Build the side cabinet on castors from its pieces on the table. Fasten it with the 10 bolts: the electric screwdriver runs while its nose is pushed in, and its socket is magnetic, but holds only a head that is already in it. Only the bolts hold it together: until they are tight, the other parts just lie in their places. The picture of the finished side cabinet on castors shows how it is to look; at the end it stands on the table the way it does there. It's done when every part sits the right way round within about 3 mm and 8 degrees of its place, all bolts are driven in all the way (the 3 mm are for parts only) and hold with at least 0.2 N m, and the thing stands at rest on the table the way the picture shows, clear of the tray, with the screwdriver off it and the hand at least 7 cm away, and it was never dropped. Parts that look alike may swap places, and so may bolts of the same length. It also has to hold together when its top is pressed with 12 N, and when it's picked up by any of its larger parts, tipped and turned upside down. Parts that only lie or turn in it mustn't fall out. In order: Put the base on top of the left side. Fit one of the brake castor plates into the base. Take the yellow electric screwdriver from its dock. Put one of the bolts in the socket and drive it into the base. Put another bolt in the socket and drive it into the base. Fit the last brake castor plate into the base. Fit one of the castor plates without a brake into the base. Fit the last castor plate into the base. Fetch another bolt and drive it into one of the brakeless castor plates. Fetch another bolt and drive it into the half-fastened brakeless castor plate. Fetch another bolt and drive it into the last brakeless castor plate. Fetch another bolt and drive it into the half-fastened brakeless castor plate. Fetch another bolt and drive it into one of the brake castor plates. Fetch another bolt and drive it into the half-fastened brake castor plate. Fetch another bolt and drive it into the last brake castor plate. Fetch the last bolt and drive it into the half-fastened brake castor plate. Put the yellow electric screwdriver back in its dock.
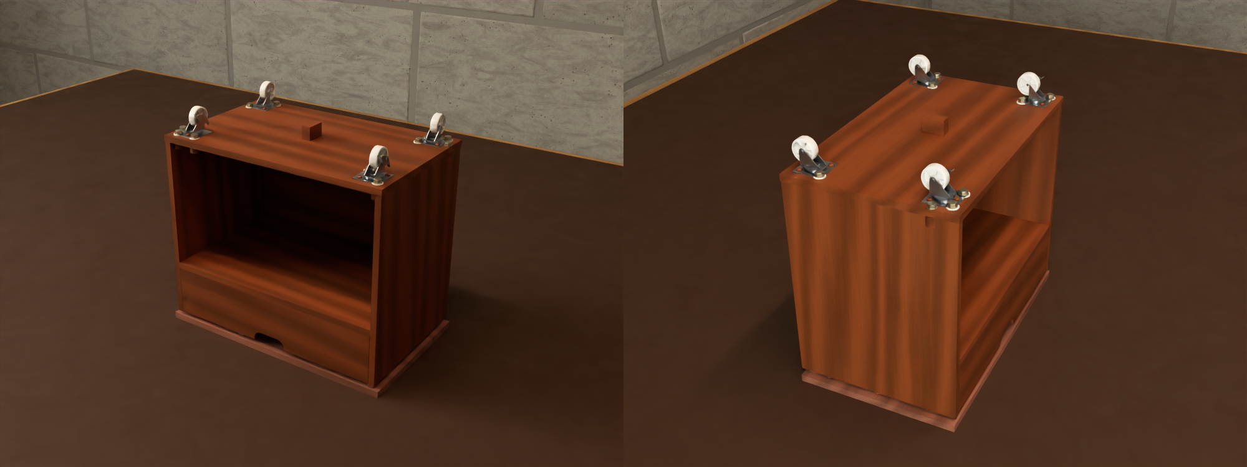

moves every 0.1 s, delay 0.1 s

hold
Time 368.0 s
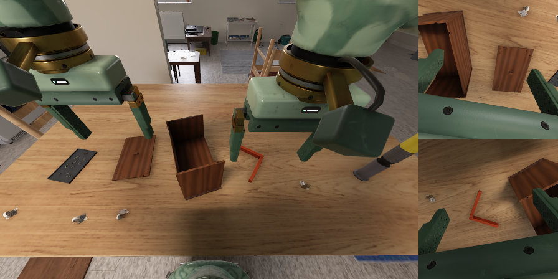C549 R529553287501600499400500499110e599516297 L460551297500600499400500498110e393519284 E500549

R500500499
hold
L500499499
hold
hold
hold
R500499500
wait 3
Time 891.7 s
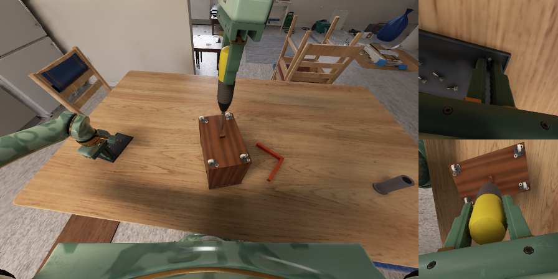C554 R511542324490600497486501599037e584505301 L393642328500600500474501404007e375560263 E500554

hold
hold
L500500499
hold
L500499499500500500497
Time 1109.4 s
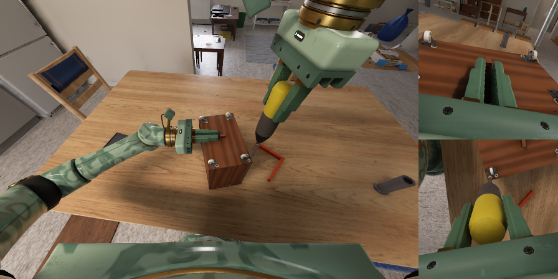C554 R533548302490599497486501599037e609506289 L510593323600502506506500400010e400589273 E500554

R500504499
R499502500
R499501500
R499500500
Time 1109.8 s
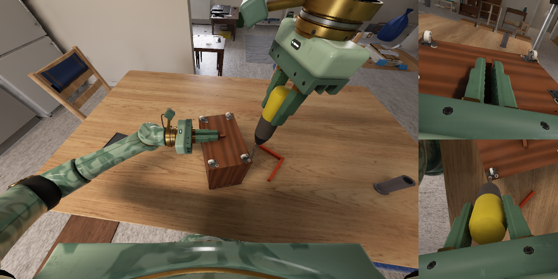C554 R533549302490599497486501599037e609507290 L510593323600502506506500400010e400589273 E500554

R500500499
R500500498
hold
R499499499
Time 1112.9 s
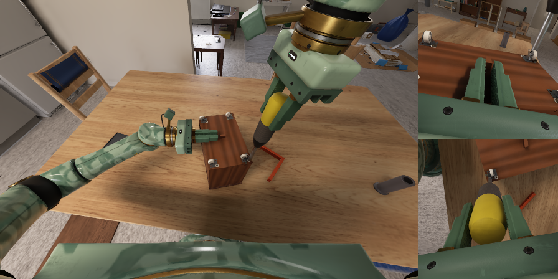C554 R533552302489599498486501599037e610509290 L510593323600502506506500400010e400589273 E500554

R497499500
R497499498
R499499497
R501499496
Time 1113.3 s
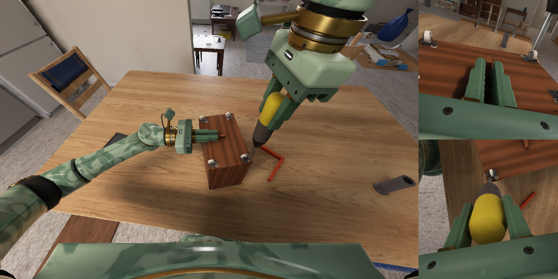C554 R532552302491600498487501599037e608508291 L510593323600502506506500400010e401589273 E500554

R502499498
R501500500
hold
R500501499
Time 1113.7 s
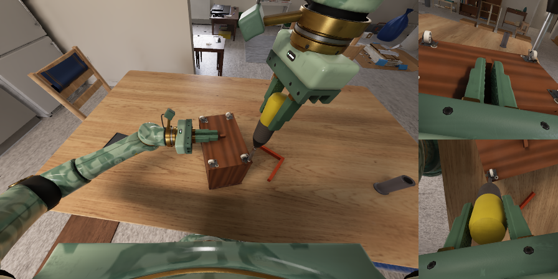C554 R532552302490599498486501599037e609509290 L510593323600502506506500400010e400589273 E500554

R500502499
R501502499
hold
R500502499
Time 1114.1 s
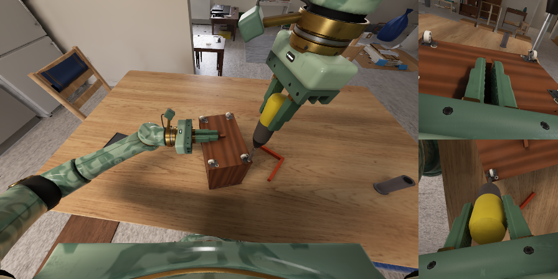C554 R533553302490599498486501599037e609509291 L510593323600502506506500400010e401589273 E500554

R500502500
hold
hold
R500502499
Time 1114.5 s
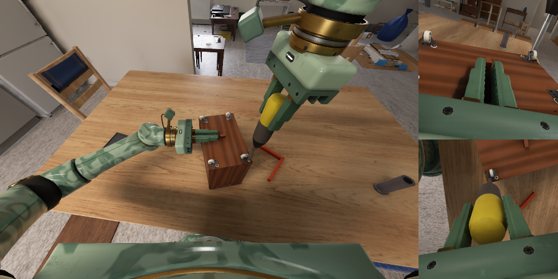C554 R533553302490599498486501599037e609509291 L510593323600502506506500400010e401589273 E500554

hold
hold
R500502499
hold
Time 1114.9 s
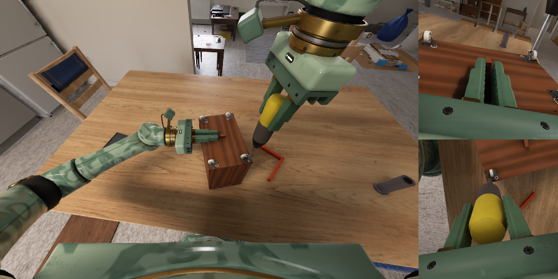C554 R532553302490599498486501599037e609509291 L510593323600502506506500400010e401589273 E500554

hold
hold
hold
R500502500
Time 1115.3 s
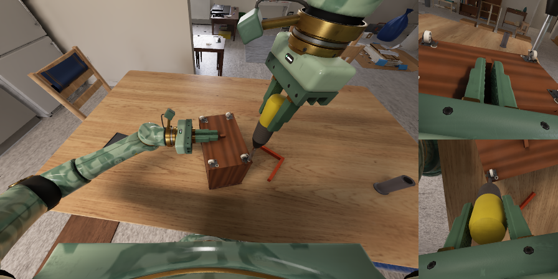C554 R532553302490599498486501599037e609509291 L510593323600502506506500400010e401589273 E500554

R500503500
hold
hold
hold
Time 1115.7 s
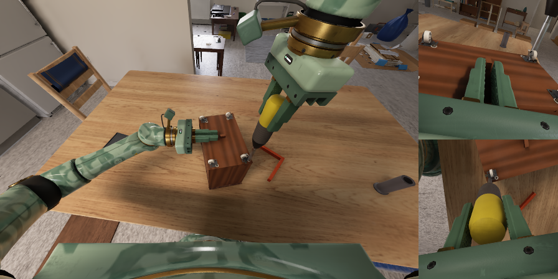C554 R532553302490599498486501599037e609509291 L510593323600502506506500400010e401589273 E500554

R500502499
hold
hold
hold
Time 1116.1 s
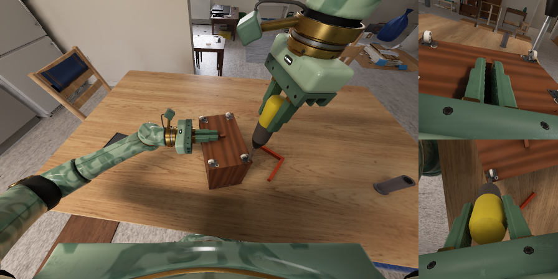C554 R532554302490600498486501599037e609509291 L510593323600502506506500400010e401589273 E500554

hold
hold
hold
R501502499
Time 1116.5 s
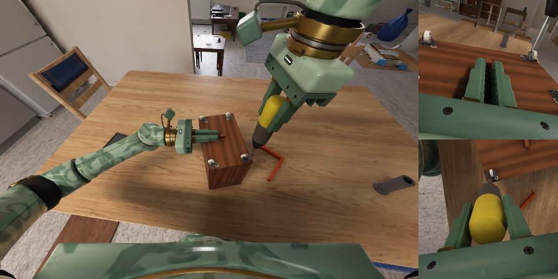C554 R532554302490600498486501599037e609509291 L510593323600502506506500400010e401589273 E500554

hold
hold
hold
hold
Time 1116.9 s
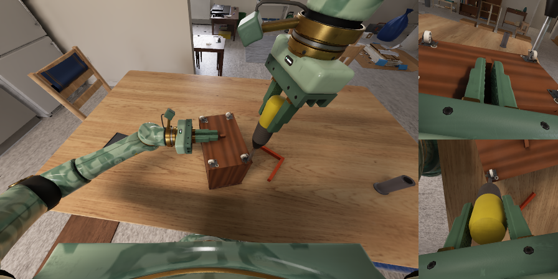C554 R533554302490599498486501599037e609509291 L510593323600502506506500400010e400589273 E500554

hold
hold
hold
hold
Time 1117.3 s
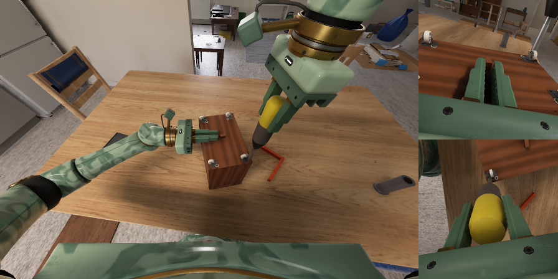C554 R533554302490599498486501599037e609509291 L510593323600502506506500400010e400589273 E500554

R500502500
hold
hold
hold
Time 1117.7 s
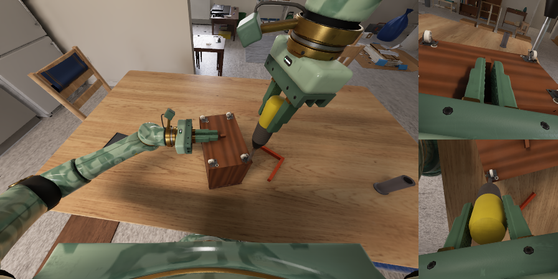C554 R532554302490599498486501599037e609509291 L510593323600502506506500400010e400589273 E500554

hold
hold
hold
R500501499
hold
R500502499
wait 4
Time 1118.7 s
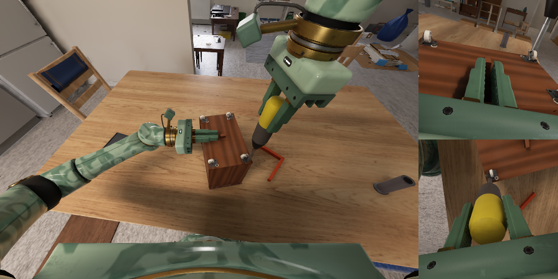C554 R532554302490600498486501599037e609509291 L510593323600502506506500400010e401589273 E500554

hold
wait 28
R501502499
hold
hold
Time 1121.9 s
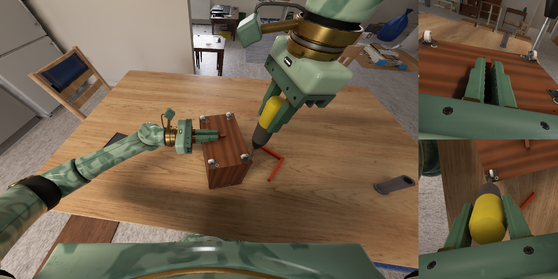C554 R533554302490599498486501599037e609509291 L510593323600502506506500400010e401589273 E500554

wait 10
R500500499
R501497500
R501494500
R501489499
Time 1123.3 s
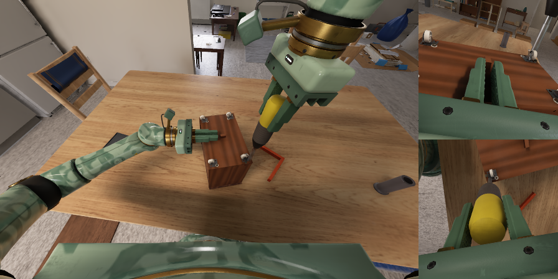C554 R533553302490599498486501599037e609509291 L510593323600502506506500400010e401589273 E500554

R500481499
R498472499
R492473504
R484481512500500499500
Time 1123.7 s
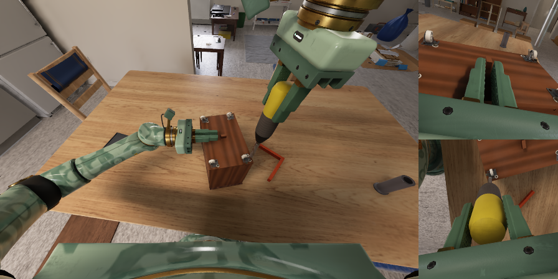C554 R531544303490599497486501599037e607504290 L510593323600502506506500400010e400589273 E500554

R477491519500500498500 L498499500
R474496522501500497500 L493496499
R473497522501500497500 L486491498
R474497522501500498500 L476487499501500502500
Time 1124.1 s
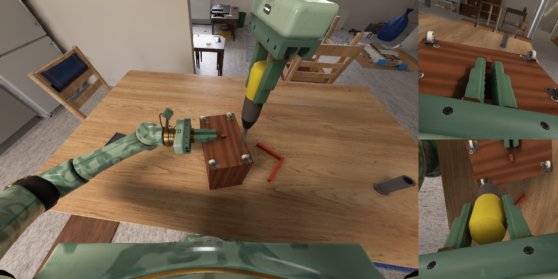C554 R523542310494600497486502599037e598501293 L509592323600502506506500400010e400588272 E500554

R474499523501500498500 L467490502504501506500
R475500524501500498500 L458503507508503513500
R478500521501500498500 L454515512511504518500
R483498516501500498500 L452521516513505521500
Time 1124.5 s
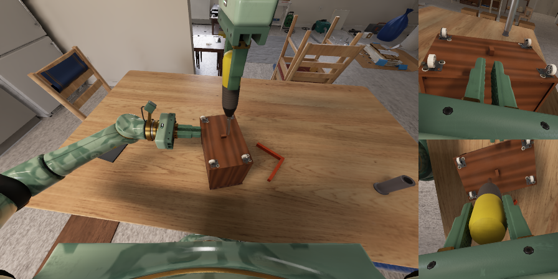C554 R512542320497600497486502599037e584499298 L494591325599514505504508400010e391581270 E500554

R490498510 L451523516514505522503
R496498504 L450523516513506523503
L450523515513507523497
L449522514512508523500
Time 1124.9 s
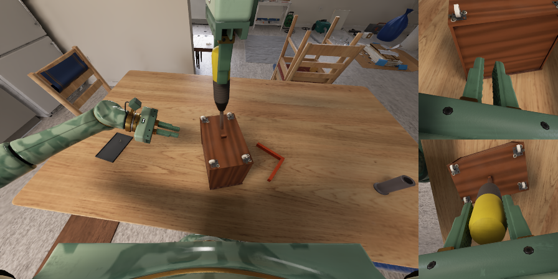C554 R508542323499600498486502599037e577498299 L474600331590543503491526404011e384570270 E500554

L448522513512509522500
R500498499 L447522512511509522500
L446522512510510523500
L444520513509511523500
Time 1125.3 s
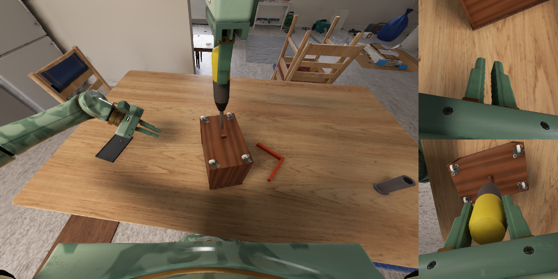C554 R508542323498600498486502599037e577498299 L452610336573569502469535411010e381562271 E500554

L444518514508512523503
L446519515507513523503
L447519515506514523503
L447519515506514522497
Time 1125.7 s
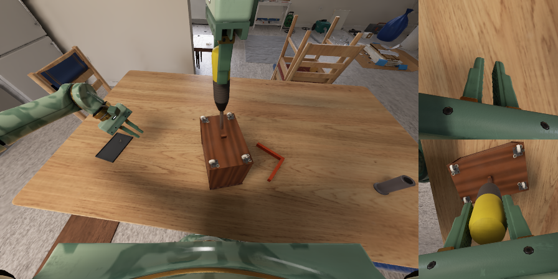C554 R508542323498600498486502599037e577498299 L429618342548588500444530423013e381557274 E500554

L447519514505515522500
L446521515504515523500
L447521516503514522500
L452520515503513520500
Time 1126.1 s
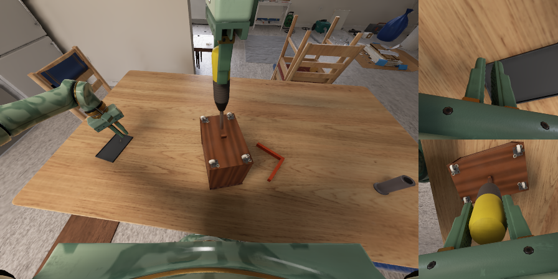C554 R508542323498600498486502599037e577498299 L406627348519598498423513438010e384554279 E500554

L464518512502511516500
L481516506501506509503
L493514501501502504503
L499508499501500501497
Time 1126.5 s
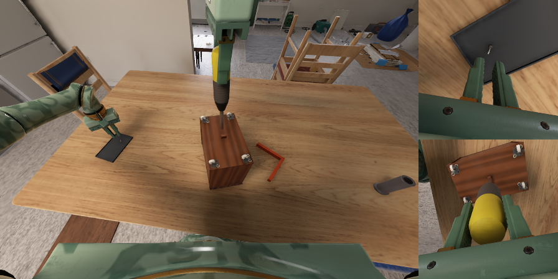C554 R508542323498600498486502599037e577498299 L393634351501600498415500448013e388555284 E500554

R500498499
hold
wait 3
L501499500500500500503
L501499500500500500503
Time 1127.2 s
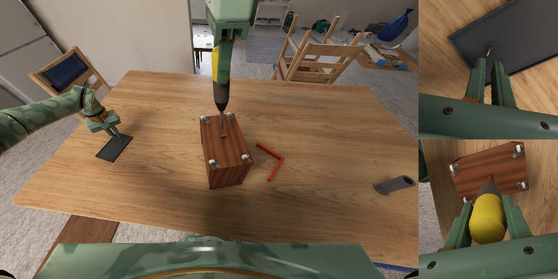C554 R508542323498600498486502599037e577498299 L393636351501600499415500448010e389557284 E500554

L500499499500500500497
hold
hold
hold
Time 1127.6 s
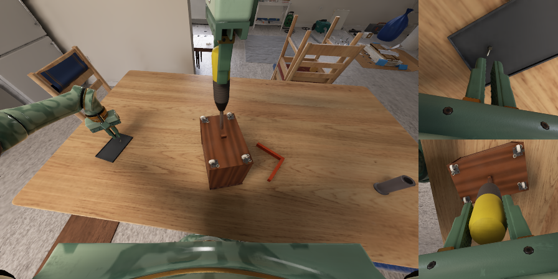C554 R508542323498600498486502599037e577498299 L393636351501600499415500448009e389557284 E500554

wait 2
L500499500500500500503
L500499500500500500503
L501499500500500500497
hold
L500500499
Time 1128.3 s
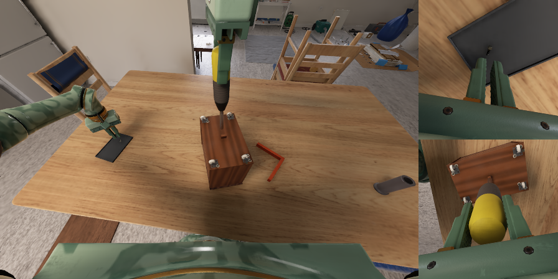C554 R508542323498600498486502599037e577498299 L393635351501600499415500448008e389557284 E500554

L500501499
L501504499500501500500
L502505499
L501506499500501500503
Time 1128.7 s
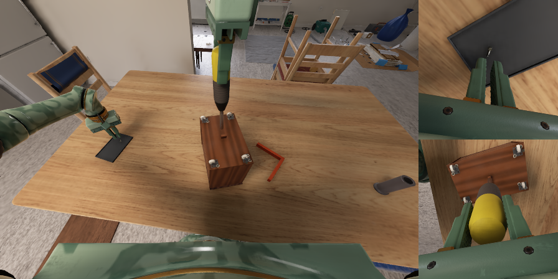C554 R508542323498600498486502599037e577498299 L393636351501600499415500448008e389557284 E500554

L501505499501501500503
L501506499501500500497
L501506499
L501506499
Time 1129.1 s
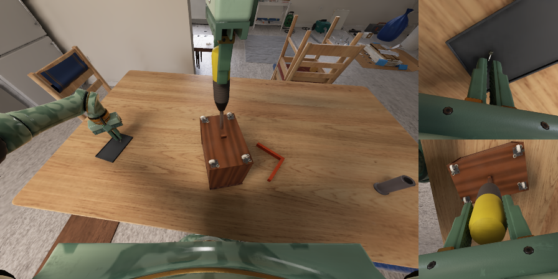C554 R508542323498600498486502599037e577498299 L394639351501600499414500449006e390558284 E500554

L500505499
L499505499
L499504499
hold
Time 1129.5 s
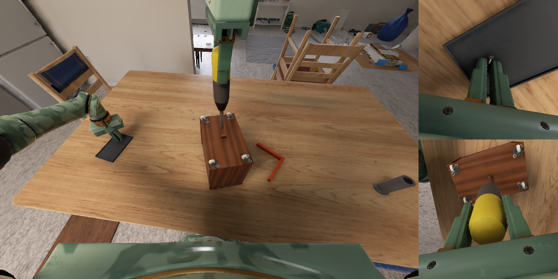C554 R508542323498600498486502599037e577498299 L394642351501600499414500449006e390560284 E500554

L500499499
hold
hold
hold
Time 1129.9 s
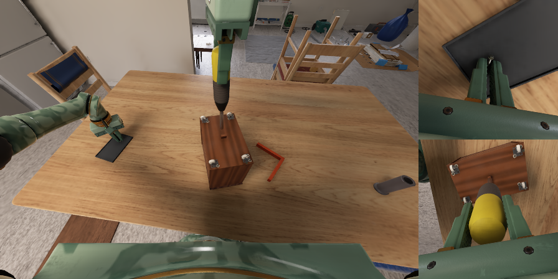C554 R508542323498600498486502599037e577498299 L394642351501600499414500449006e390560284 E500554

hold
hold
hold
L500499500500500500497
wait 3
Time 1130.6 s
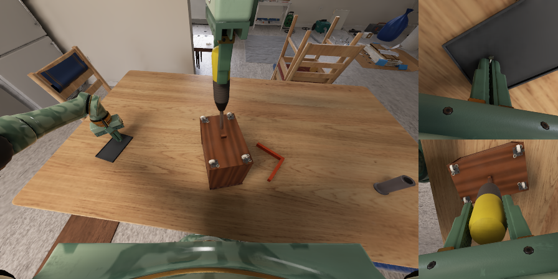C554 R508542323498600498486502599037e577498299 L394642351501600499414500449002e391560285 E500554

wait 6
L500499499
L500495499
L501489498
L508480497499498497500
L518473495499496494500
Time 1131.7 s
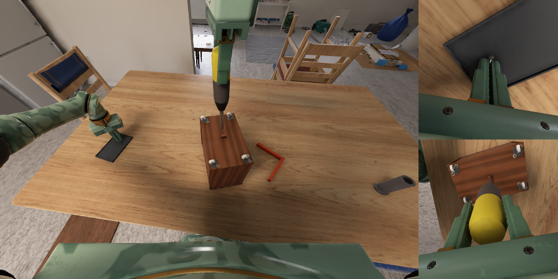C554 R508542323498600498486502599037e577498299 L394640351500600499414500449002e390559284 E500554

L532473492498492488500
L543478489498488483500
L550482487497486479500
L552482485496486479500
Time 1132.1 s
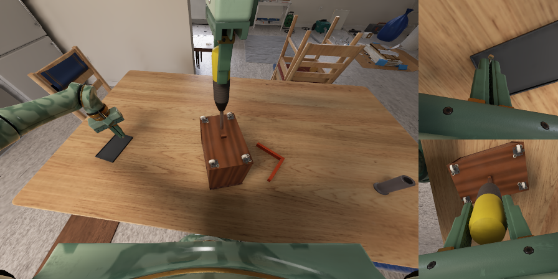C554 R508542323498600498486502599037e577498299 L406630348516599499421512439002e386555281 E500554

L553482485495486478500
L553480485495486478500
L553479484494487478500
L552478484494488479500
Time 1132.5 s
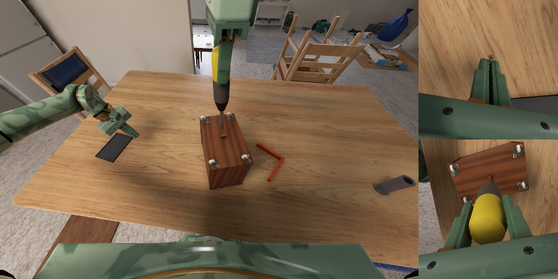C554 R508542323498600498486502599037e577498299 L427622343544590499441529424002e382557276 E500554

L552479484493488479500
L552480485491488478500
L552479485490489478500
L552478485490490478500
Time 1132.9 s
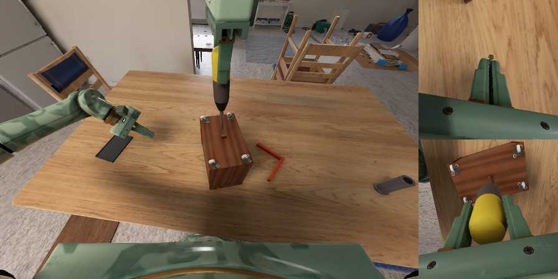C554 R508542323498600498486502599037e577498299 L451613336571570501468534412002e381563271 E500554

L552477485490491478500
L552477486489492478500
L551477486488493478500
L551476485487494477500
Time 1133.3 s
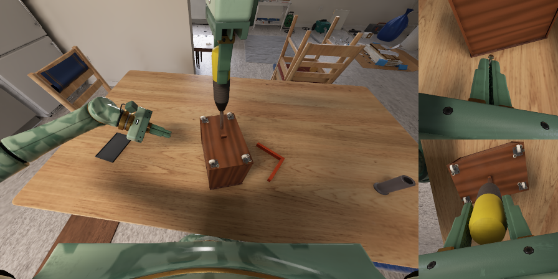C554 R508542323498600498486502599037e577498299 L470604332587550502486529405002e383568270 E500554

L550475485487494478500
L549476484487495478500
L548478484488495479500
L546482486489496481500e522528499
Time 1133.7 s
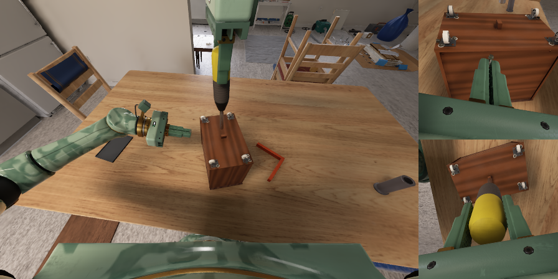C554 R508542323498600498486502599037e577498299 L490594326598522503500513401002e389579270 E500554

L540491491492497486500
L532502495496498492500
L523507499498499497500
L515506501
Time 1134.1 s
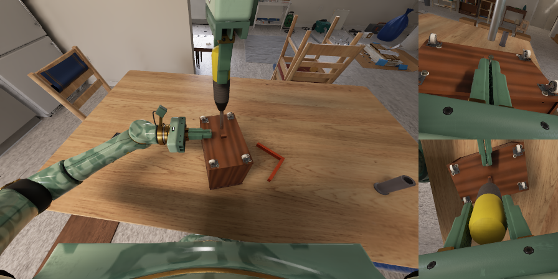C554 R508542323498600498486502599037e577498299 L507591323600502506506501400002e398589271 E500554

L508505501
L503505500
hold
hold
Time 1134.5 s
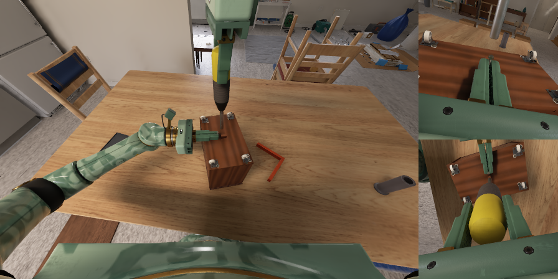C554 R508542323498600498486502599037e577498299 L511593323600502506506500400002e402591272 E500554

hold
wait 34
R497502498
R493506497
R491508497
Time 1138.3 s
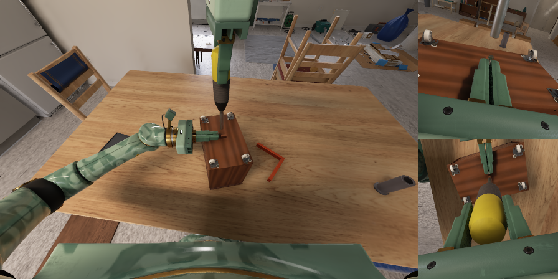C554 R507543323498600498486502599037e576499300 L511593323600502506506500400002e402591272 E500554

R493507498
R496504499
R499502499
R500501499
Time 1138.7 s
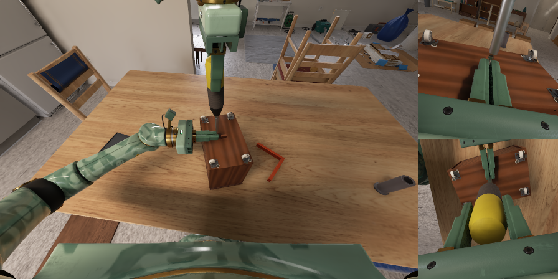C554 R505546323499600498486502599037e575500301 L511593323600502506506500400002e402591272 E500554

R500501499
R500502499
R501503499
R501504500
